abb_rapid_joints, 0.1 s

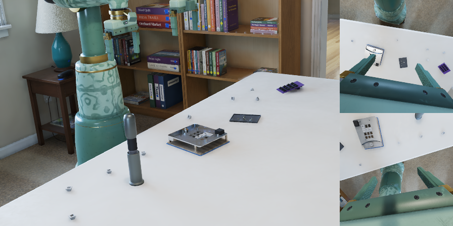R joints 8 -3 -11 85 38 -115 50, 376 -164 1114, 0 1 -100, 0 -100 -1, 110. L joints 8 -4 -9 89 39 -121 51, 377 163 1135, 0 0 -100, 0 100 0, 110. Torso joints 753. Base. Camera 1628 -1260 1476, -65 68 -34, 74 67 -8
T_ROB_R: MoveAbsJ [8.5,-2.5,-11.3,85.2,37.5,-115.3,49.8], vmax, fine, tool0;
T_ROB_R: g_MoveTo 110.0;
T_ROB_L: MoveAbsJ [8.0,-4.3,-9.3,89.5,38.8,-121.4,51.1], vmax, fine, tool0;
T_ROB_L: g_MoveTo 110.0;
Set_torso [753.3];
Set_base [0.0,0.0,0.0];

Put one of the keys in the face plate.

T_ROB_R: MoveAbsJ [8.2,-2.7,-11.4,85.6,37.4,-115.5,50.0], vmax, fine, tool0;
T_ROB_L: MoveAbsJ [7.8,-4.2,-9.2,89.8,38.9,-121.4,51.0], vmax, fine, tool0;
Set_base [10.0,-33.7,3.3];
